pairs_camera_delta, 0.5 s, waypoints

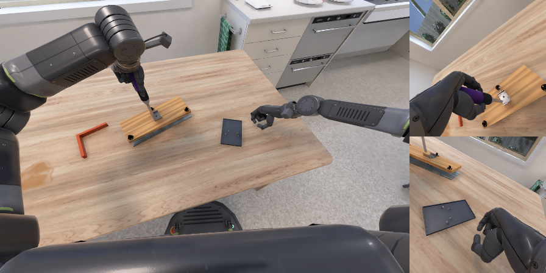R 240 -53 647, -28 63 73, -54 -73 43, 2, tips 17 35 106, 18 59 107, 6 43 74, -10 40 66, -22 39 60. L -230 -167 493, -7 60 79, 56 68 -47, 23, tips 15 -27 124, 24 -65 125, 7 -64 125, -10 -43 56, -22 -42 51. Base. Head -3 53. Camera 554, 0 -53 -85

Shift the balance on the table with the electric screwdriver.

R: position x=+0 y=+0 z=+0 grip=-1 thumb thumb_x=+0 thumb_y=+0 thumb_z=+0 index index_x=+0 index_y=+0 index_z=+0 middle middle_x=+0 middle_y=+0 middle_z=+0 ring ring_x=+0 ring_y=+0 ring_z=-1 little little_x=+0 little_y=+0 little_z=+0 | L: position x=+0 y=-1 z=-1 grip=-15 thumb thumb_x=+3 thumb_y=-24 thumb_z=-8 index index_x=-3 index_y=+16 index_z=-5 middle middle_x=+0 middle_y=+5 middle_z=-2 ring ring_x=+0 ring_y=+0 ring_z=-1 little little_x=+0 little_y=+0 little_z=+0
